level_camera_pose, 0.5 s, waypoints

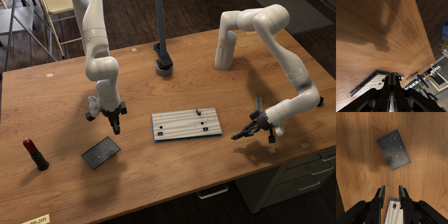R -211 937 693, 0 100 0, -31 0 95, 30. L 310 1022 714, -70 71 -6, -40 -46 -79, 0. Camera 1109, 0 77 63, 100 0 0
R447734423500600500469500595030 L578756429430571494460454421000

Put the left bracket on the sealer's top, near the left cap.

L558752438425564483443424467000
